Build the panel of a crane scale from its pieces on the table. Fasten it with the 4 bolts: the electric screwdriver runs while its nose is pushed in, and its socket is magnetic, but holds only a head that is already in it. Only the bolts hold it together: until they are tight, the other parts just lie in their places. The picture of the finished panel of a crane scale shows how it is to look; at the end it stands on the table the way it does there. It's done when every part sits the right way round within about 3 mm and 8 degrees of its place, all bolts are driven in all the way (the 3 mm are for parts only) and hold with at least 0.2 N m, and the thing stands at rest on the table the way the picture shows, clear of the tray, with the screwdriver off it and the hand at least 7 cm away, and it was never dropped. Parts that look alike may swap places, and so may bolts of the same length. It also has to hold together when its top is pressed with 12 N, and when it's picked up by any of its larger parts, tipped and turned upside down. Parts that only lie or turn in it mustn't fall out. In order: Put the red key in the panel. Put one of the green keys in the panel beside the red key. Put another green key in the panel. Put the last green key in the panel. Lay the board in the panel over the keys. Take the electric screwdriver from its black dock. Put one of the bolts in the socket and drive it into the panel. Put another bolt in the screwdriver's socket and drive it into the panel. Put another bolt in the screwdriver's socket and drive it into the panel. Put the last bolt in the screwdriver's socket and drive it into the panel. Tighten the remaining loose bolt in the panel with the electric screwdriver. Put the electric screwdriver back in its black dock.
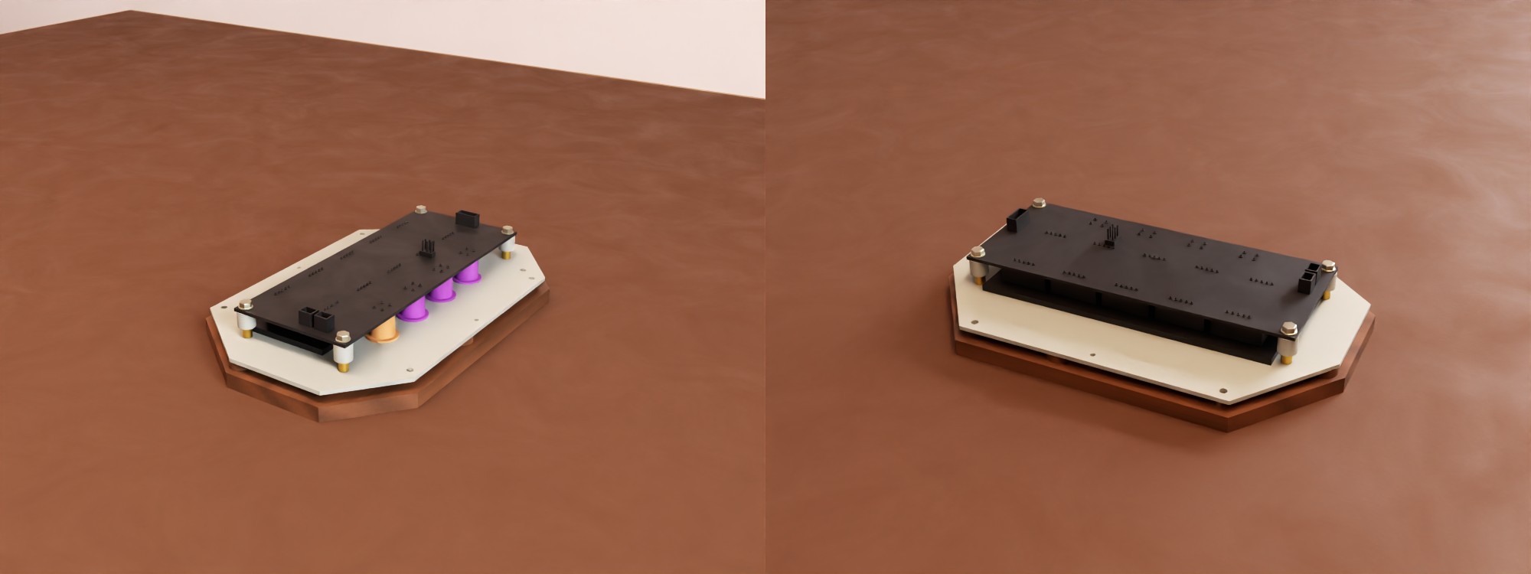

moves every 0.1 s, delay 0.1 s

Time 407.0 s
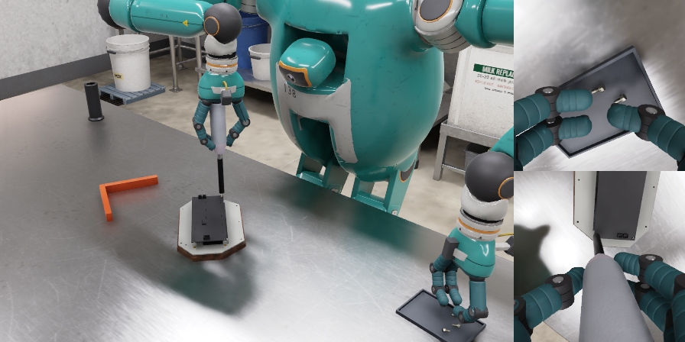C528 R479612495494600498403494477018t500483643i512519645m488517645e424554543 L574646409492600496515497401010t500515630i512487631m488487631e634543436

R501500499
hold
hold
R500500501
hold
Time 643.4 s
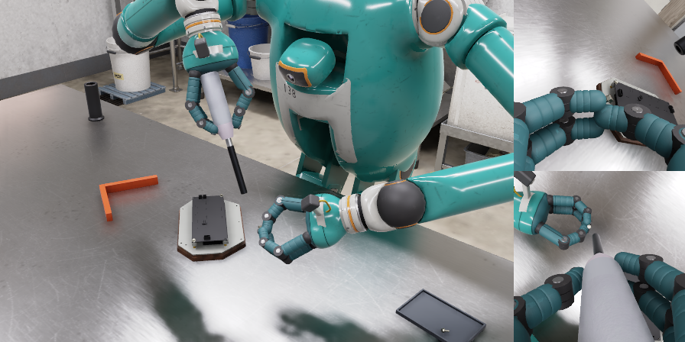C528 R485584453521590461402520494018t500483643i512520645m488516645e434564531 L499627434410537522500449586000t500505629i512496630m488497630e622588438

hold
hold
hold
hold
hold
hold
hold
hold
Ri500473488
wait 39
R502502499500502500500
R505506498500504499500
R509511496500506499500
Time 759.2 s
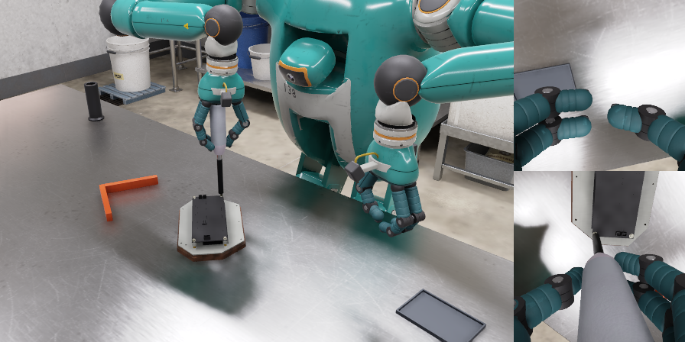C528 R479612495493600500403493477018t500482643i512520646m488516645e425558543 L547616424500600500453500588011t500515629i512487631m488487631e621548428

R501502500
R500502500
R500499500
hold
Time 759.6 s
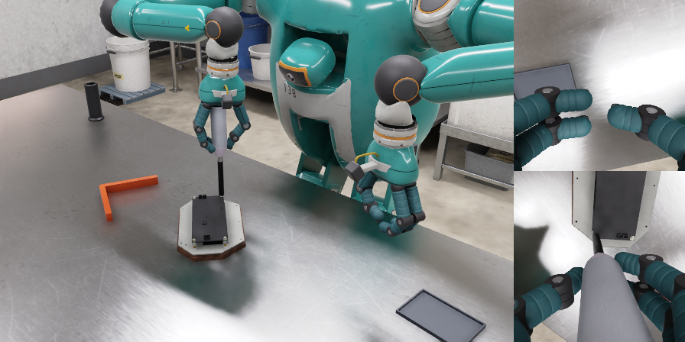C528 R479613495493600500403493477018t500482643i512520645m488516645e425558543 L547616424500600500453500588011t500515629i512487631m488487631e621548428

hold
hold
hold
hold
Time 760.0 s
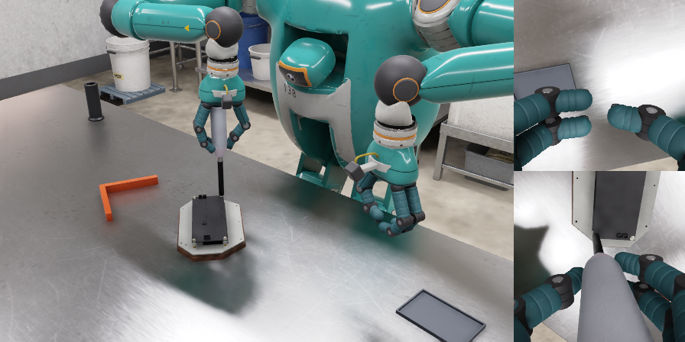C528 R479613495493600500403493477018t500482643i512520645m488516645e425558543 L547616424500600500453500588011t500515629i512487631m488487631e621548428

hold
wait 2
R500500500
R500502500
R500505500
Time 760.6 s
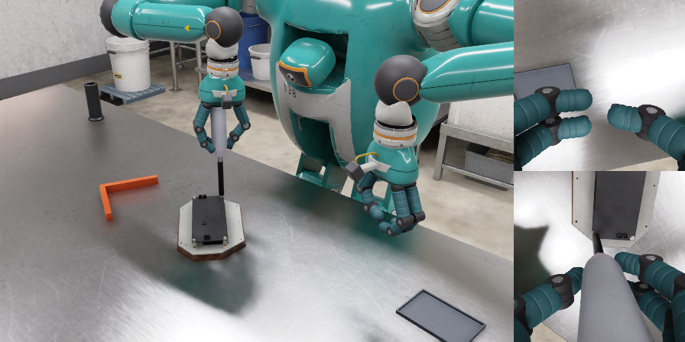C528 R479613495493600500403493477018t500483643i512520645m488516645e425558543 L547616424500600500453500588011t500515629i512487631m488487631e621548428

R500506500
R500505500
hold
hold
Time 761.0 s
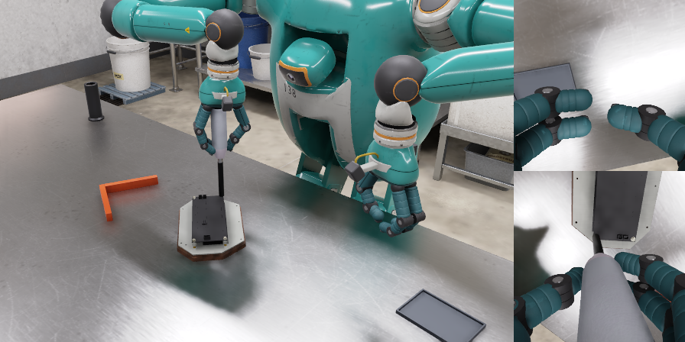C528 R479614495493600500403493477018t500483643i512520645m488516645e425559543 L547616424500600500453500588011t500515629i512487631m488487631e621548428

hold
hold
R499504500m500483493
hold
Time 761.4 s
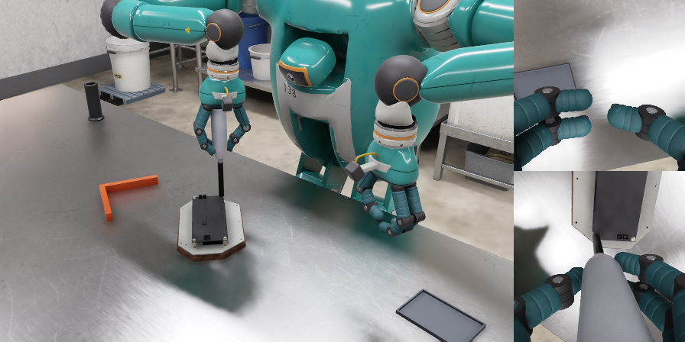C528 R479614495493600499403493477018t500483643i512520645m488516645e425559543 L547616424500600500453500588011t500515629i512487631m488487631e621548428

hold
hold
hold
R500504501
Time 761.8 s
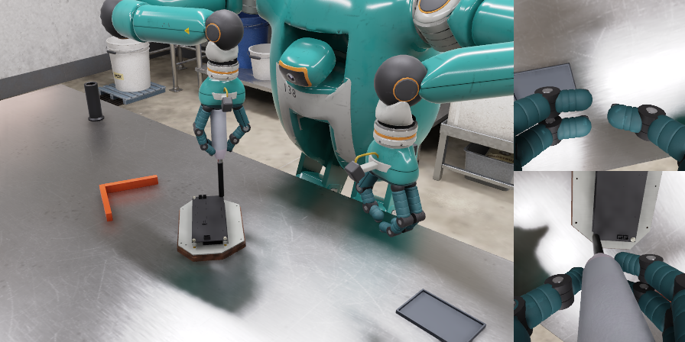C528 R479614495493600500403493477018t500483643i512520645m488516645e425559543 L547616424500600500453500588011t500515629i512487631m488487631e621548428

hold
hold
hold
hold
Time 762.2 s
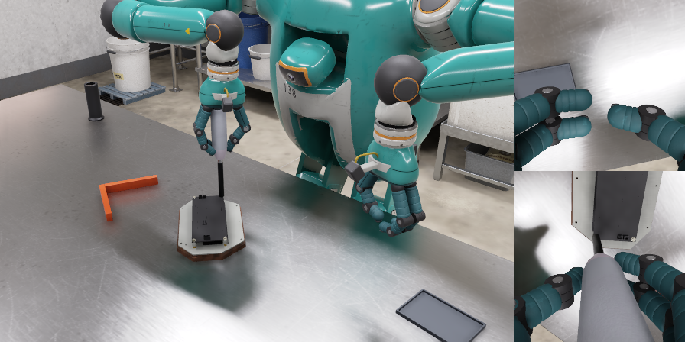C528 R479615495493600499403493476018t500483643i512520645m488516645e425559543 L547616424500600500453500588011t500515629i512487631m488487631e621548428

R500504500
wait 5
R499504500
hold
hold
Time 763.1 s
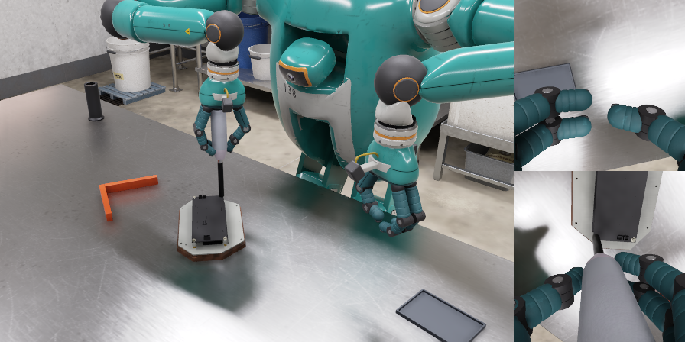C528 R479615495493600499403493477018t500483643i512520645m488516645e425559543 L547616424500600500453500588011t500515629i512487631m488487631e621548428

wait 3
Re505536503
R500503501
R500502501e501509501
R499499499500500499500e497490501
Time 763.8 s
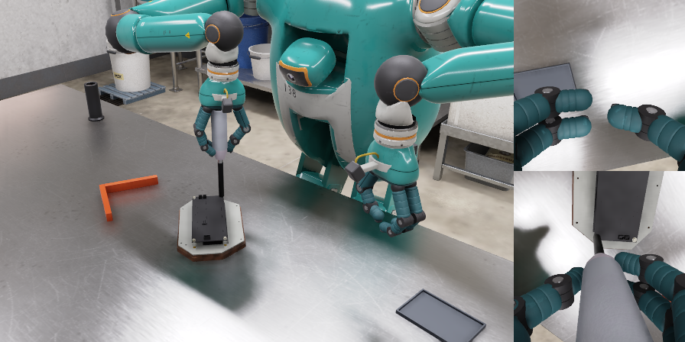C528 R479615495493600499403493477018t500483643i512520645m488516645e426567543 L547616424500600500453500588011t500515629i512487631m488487631e621548428

R497499499501500497500e496490504
R493500498502500495500
R489500496503500491500i500473487
R486501495504500488500
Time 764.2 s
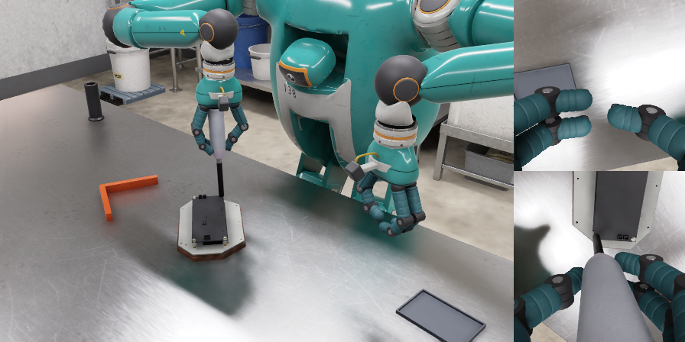C528 R477614495499600501403499477018t500483643i512520645m488516645e424565546 L547616424500600500453500588011t500515629i512487631m488487631e621548428

R484502495504500487500
R483503495504500486500
R482504494505500485500
R484505494505500486500
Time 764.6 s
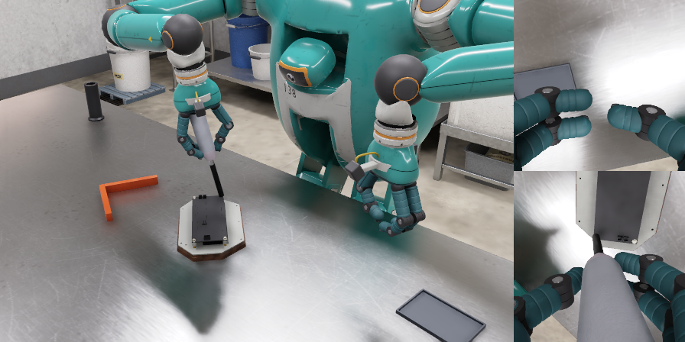C528 R471615493519598508405521478018t500482643i512520645m488516645e422567553 L547616424500600500453500588011t500515629i512487631m488487631e621548428

R487505495504500489500
R491504497503500492500
R495503499501500495500
R498501500
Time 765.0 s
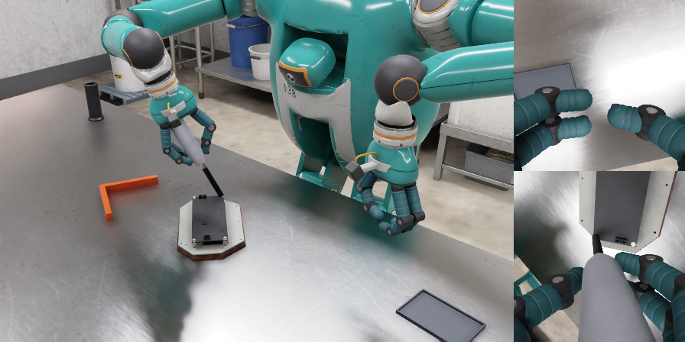C528 R466616491536593513410538479018t500483643i512520645m488516645e423570554 L547616424500600500453500588011t500515629i512487631m488487631e621548428

R499498500500500500500
R501495500500500502500
R504490500499500504500
R508486502498500507500e498486497
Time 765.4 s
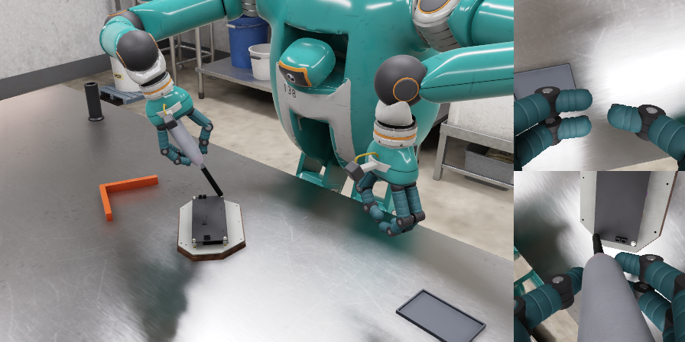C528 R466615491534593513409537479018t500483643i512520645m488516645e422569554 L547616424500600500453500588011t500515629i512487631m488487631e621548428

R511483504496500511500
R515482505495500513500
R517483506495500515500
R517486506495500515500
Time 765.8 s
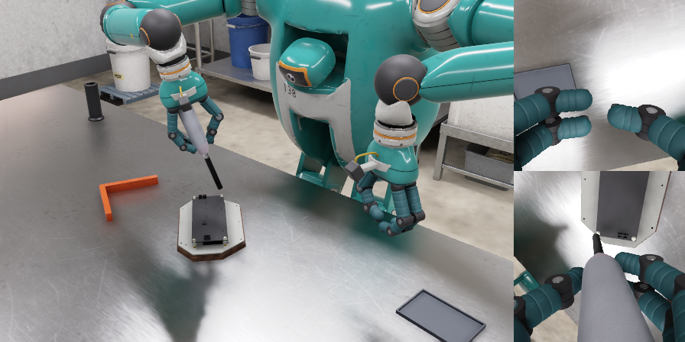C528 R472607493516599507404517477018t500483643i512520645m488516645e422562551 L547616424500600500453500588011t500515629i512487631m488487631e621548428

R517489506495500515500
R516492506496500513500
R512495505497500510500e506487486
R507498503498500506500
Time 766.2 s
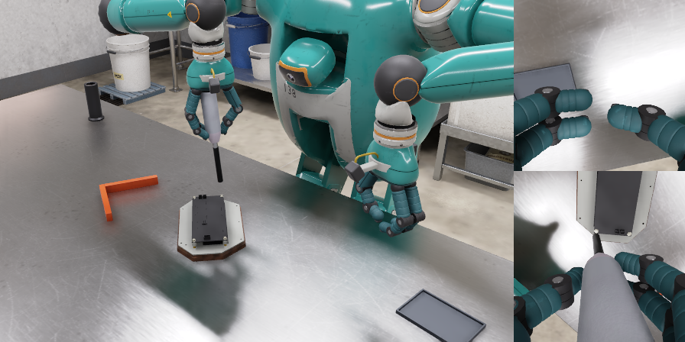C528 R478604495498600501403498477018t500483643i512520645m488516645e425556544 L547616424500600500453500588011t500515629i512487631m488487631e621548428

R503499501499500503500
hold
hold
hold
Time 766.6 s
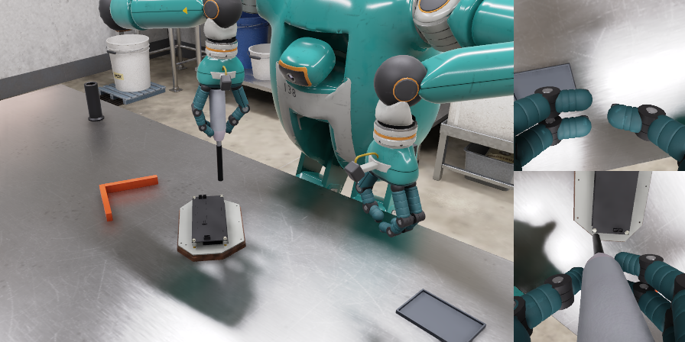C528 R479604495494600500403494477018t500483643i512520645m488516645e425555543 L547616424500600500453500588011t500515629i512487631m488487631e621548428

hold
hold
hold
hold
hold
hold
hold
hold
hold
hold
hold
hold
hold
hold
hold
hold
hold
hold
hold
hold
hold
hold
hold
hold
hold
Ri500472487
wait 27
R499495502
R496489506e496484506
R489480513e491470516
R482472521
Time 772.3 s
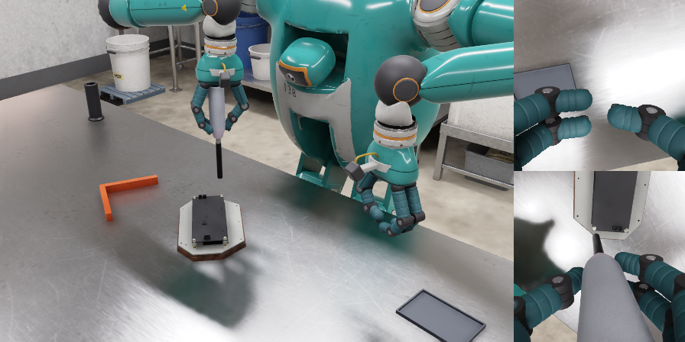C528 R477600498493600499403493477018t500483643i512520645m488516645e423549546 L547616424500600500453500588011t500515629i512487631m488487631e621548428

R477474530
R473483536
R470491539
R470495540
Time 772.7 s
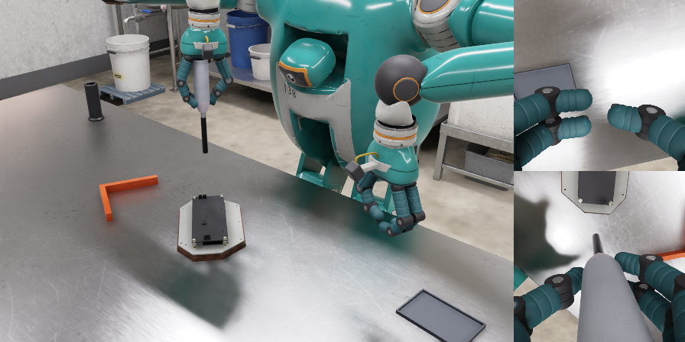C528 R467592511494600499403494477018t500483643i512520645m488516645e417543566 L547616424500600500453500588011t500515629i512487631m488487631e621548428

R470496540
R469495540
R468495539500500500500
R467497537
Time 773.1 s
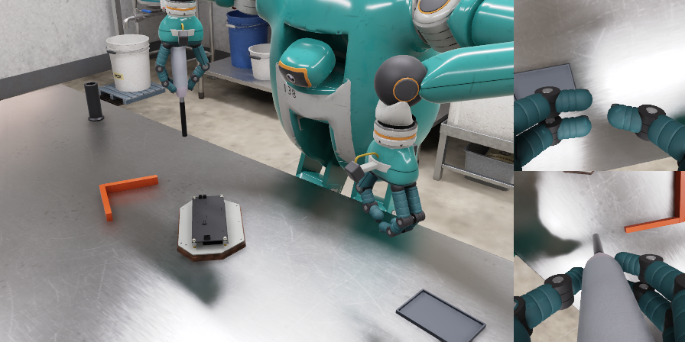C528 R452590530494600499403494477018t500483643i512520645m488516645e418537595 L547616424500600500453500588011t500515629i512487631m488487631e621548428

R468497537
R469496538
R469496539
R468496538
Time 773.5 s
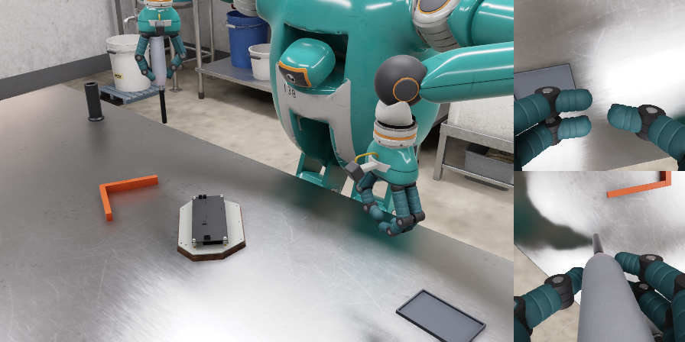C528 R440589544494600499403494477018t500483643i512520645m488516645e431527621 L547616424500600500453500588011t500515629i512487631m488487631e621548428

R469496539
R470495539
R470495539
R470495540e533485520
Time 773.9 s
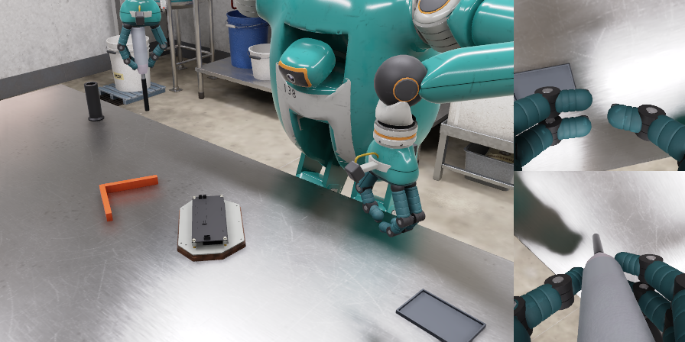C528 R427588561494600499403494477018t500483643i512520645m488516645e449515635 L547616424500600500453500588011t500515629i512487631m488487631e621548428

R469495540e526493517
R467496539
R467497539
R468497540
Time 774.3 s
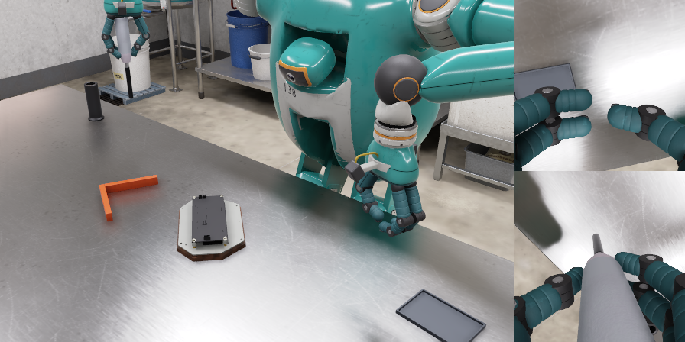C528 R414587578494600498403494477018t500483643i512520645m488516645e459512640 L547616424500600500453500588011t500515629i512487631m488487631e621548428

R469496540e510501506
R469495540
R469495540
R469497539
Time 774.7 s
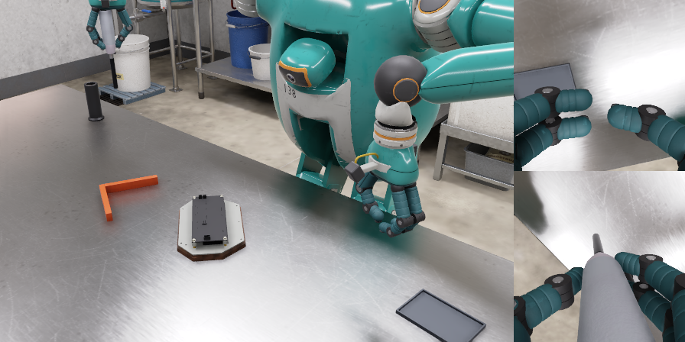C528 R400585596494600498403494477018t500483643i512520645m488516645e462512642 L547616424500600500453500588011t500515629i512487631m488487631e621548428

R471499536500500500500
R473500532
R474500530
R476501529
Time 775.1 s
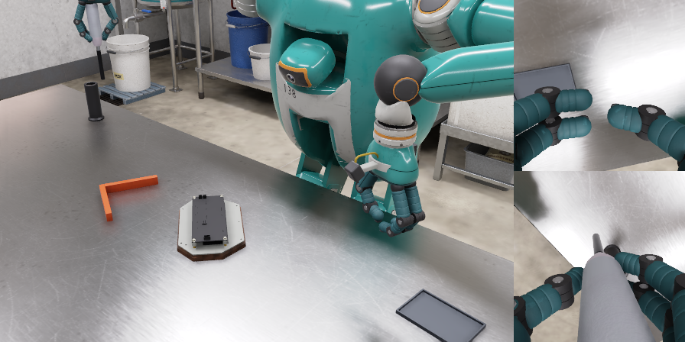C528 R386585613494600498403494477018t500483643i512520645m488516645e458514641 L547616424500600500453500588011t500515629i512487631m488487631e621548428

R478502528
R480502526
R483502521
R487501516
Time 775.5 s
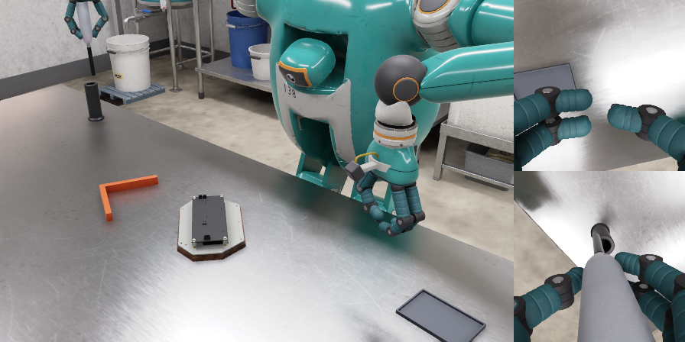C528 R379586623494600498403494477018t500483643i512520645m488516645e454517639 L547616424500600500453500588011t500515629i512487631m488487631e621548428

R492500510
hold
hold
hold
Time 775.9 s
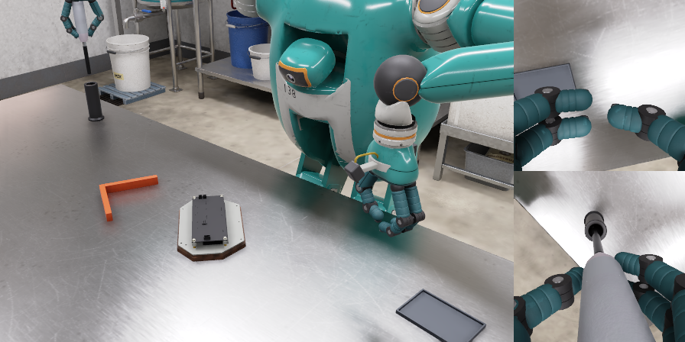C528 R376586626494600498403494477018t500483643i512520645m488516645e452517639 L547616424500600500453500588011t500515629i512487631m488487631e621548428

hold
R500499500
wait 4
Rm500484494
hold
R500501499
R501505498
